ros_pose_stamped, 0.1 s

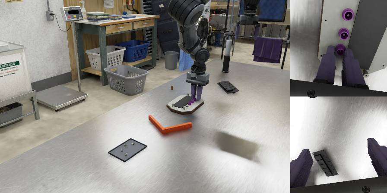R 356 -268 253, 0 0 -100, -72 -69 0, 94. L 259 240 31, 0 0 -100, 95 30 0, 17. Base. Camera -501 1130 513, 73 -56 -39, -61 -80 0
right_pose: {position: {x: 0.3562, y: -0.2681, z: 0.2526}, orientation: {x: 0.920, y: -0.391, z: 0.000, w: 0.001}}
right_gripper: {position: 0.0940}
left_pose: {position: {x: 0.2593, y: 0.2399, z: 0.0311}, orientation: {x: -0.591, y: -0.807, z: 0.001, w: 0.000}}
left_gripper: {position: 0.0167}
base: {forward: 0.0000, left: 0.0000, turn_left: 0.000}

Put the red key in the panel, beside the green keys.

right_pose: {position: {x: 0.3564, y: -0.2679, z: 0.2526}, orientation: {x: 0.920, y: -0.391, z: 0.000, w: 0.001}}
left_pose: {position: {x: 0.2599, y: 0.2407, z: 0.0381}, orientation: {x: -0.598, y: -0.802, z: 0.001, w: 0.000}}
left_gripper: {position: 0.0267}
